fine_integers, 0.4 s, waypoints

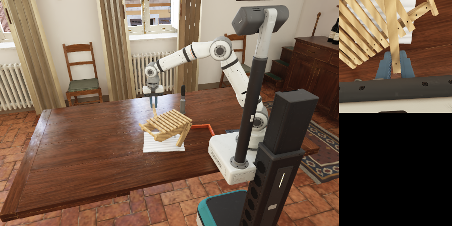R 359 484 242, 4 0 -100, 9 100 0, 15. Base. Camera -794 689 874, 84 -22 -50, -25 -97 0
35890,48384,24213,1361,30966,-9,1503,0,0,0

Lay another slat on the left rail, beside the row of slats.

31396,51857,22842,-4321,30480,160,1108,-2,1,2
